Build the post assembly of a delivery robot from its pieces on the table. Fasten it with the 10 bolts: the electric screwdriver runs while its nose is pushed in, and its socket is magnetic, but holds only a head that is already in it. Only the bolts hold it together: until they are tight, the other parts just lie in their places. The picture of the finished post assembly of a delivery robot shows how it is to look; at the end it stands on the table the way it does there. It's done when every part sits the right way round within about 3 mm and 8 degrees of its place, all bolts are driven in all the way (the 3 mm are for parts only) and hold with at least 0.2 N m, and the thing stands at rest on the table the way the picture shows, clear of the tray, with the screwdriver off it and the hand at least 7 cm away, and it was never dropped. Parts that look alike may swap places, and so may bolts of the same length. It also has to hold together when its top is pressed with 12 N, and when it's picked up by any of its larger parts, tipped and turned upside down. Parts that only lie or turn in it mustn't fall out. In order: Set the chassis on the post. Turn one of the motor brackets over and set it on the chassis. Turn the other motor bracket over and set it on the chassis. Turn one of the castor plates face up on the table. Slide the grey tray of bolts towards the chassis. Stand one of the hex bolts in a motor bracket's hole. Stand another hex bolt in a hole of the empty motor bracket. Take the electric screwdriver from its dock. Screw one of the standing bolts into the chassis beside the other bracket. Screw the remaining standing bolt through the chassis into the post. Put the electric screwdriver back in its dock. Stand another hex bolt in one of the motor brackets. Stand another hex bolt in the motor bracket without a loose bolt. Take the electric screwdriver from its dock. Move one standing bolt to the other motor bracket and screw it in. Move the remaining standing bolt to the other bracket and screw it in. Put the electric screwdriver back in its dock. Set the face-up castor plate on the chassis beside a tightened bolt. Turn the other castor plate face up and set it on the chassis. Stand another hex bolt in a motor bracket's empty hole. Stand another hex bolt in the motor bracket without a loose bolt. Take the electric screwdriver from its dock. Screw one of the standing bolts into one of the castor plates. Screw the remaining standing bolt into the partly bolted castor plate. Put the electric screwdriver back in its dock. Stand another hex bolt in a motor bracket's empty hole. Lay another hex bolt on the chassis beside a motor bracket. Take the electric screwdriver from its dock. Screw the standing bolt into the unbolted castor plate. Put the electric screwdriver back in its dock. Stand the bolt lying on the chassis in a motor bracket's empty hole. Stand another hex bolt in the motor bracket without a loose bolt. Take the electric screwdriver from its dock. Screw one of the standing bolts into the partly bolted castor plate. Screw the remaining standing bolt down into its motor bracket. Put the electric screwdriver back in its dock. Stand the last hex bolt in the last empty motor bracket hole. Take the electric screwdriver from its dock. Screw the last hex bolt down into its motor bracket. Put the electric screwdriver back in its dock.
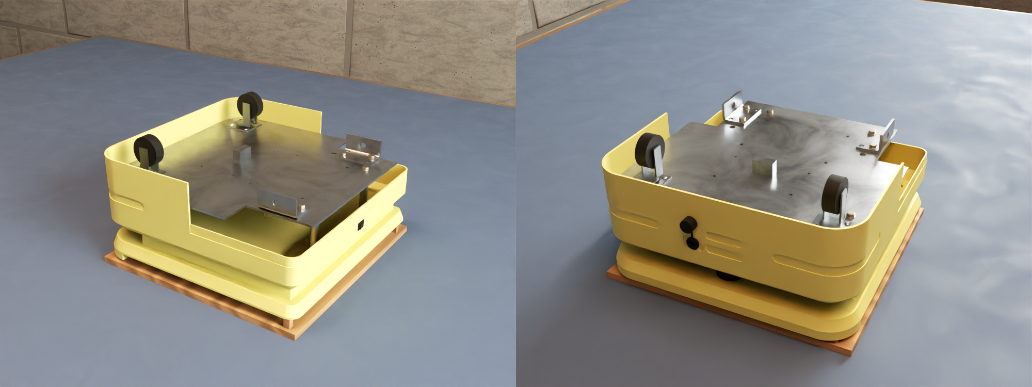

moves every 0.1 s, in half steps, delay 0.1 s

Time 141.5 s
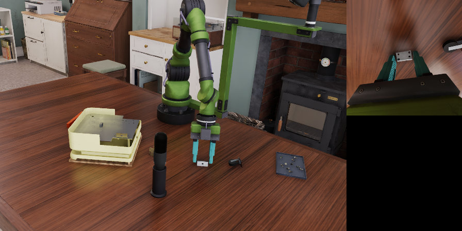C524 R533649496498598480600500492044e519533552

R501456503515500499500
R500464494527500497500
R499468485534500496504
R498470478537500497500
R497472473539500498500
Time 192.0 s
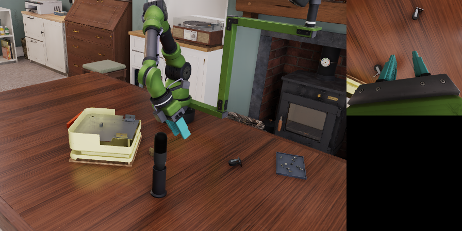C524 R516624492549586511552481417040e487536553

R578514492521524485500
R578516498521524485500
R577518502521524485500
R565522508520522488500
R555526513516516491500
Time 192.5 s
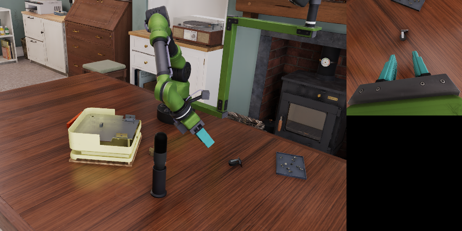C524 R536628490564576514529493405040e490541545

R541526511511510494500
R529524507503504497500
R516516504
hold
hold
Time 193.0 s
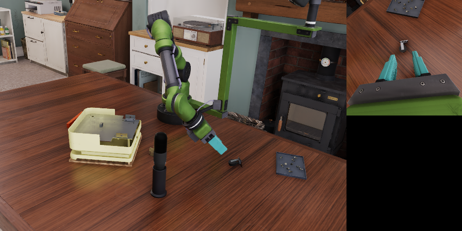C524 R547634492568572515521500402040e491544541

R500500500
Re535490499
hold
hold
hold
